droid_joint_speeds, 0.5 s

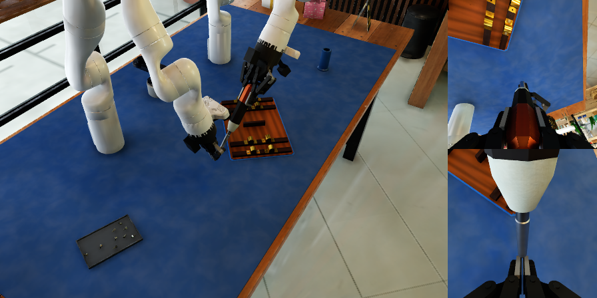R joints -12 26 -10 122 -28 32 104, 435 -263 868, 8 32 -95, 97 -25 0, 2. L joints 26 37 -13 77 -28 56 98, 467 -137 1009, -12 -55 -83, 87 -46 17, 30. Camera 875 -878 1617, -40 60 -70, 84 55 0

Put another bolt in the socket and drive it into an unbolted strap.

[0.00, 0.00, 0.00, 0.00, 0.00, 0.00, 0.00, 1.00, 0.11, -0.01, 0.20, -0.01, -0.13, 0.07, -0.88, 1.00]
